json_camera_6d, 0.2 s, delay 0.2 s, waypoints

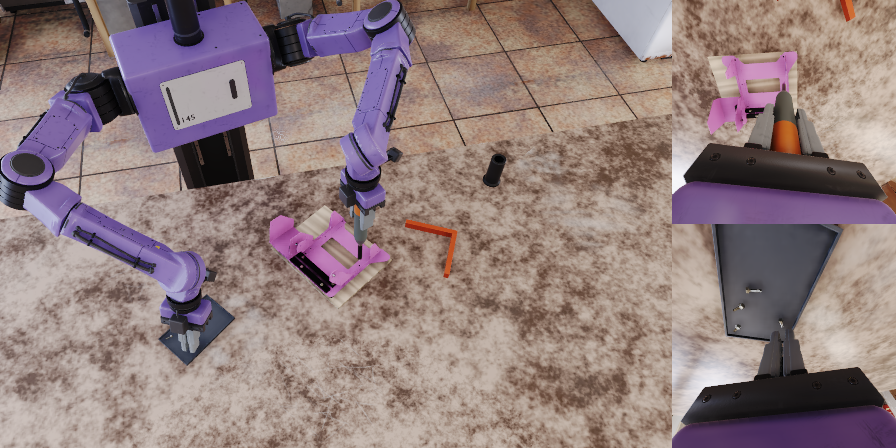R -319 262 1205, -7 81 58, 97 18 -14, 7. L 54 -15 1174, 2 58 81, 51 69 -50, 30. Base. Camera 1932, 0 -57 -82
{"right": {"position": [-0.319, 0.262, 1.205], "rotation": [0.217, -0.559, 0.800, 0.974, 0.180, -0.138], "gripper": 0.007}, "left": {"position": [0.054, -0.015, 1.174], "rotation": [0.858, -0.426, 0.287, 0.514, 0.694, -0.505], "gripper": 0.030}, "base": [0.000, 0.000, 0.000]}

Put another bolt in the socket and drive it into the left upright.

{"right": {"position": [-0.319, 0.263, 1.206], "rotation": [0.216, -0.557, 0.802, 0.974, 0.179, -0.138], "gripper": 0.009}, "left": {"position": [0.055, -0.010, 1.184], "rotation": [0.857, -0.423, 0.294, 0.514, 0.697, -0.500], "gripper": 0.000}, "base": [0.000, 0.000, 0.001]}
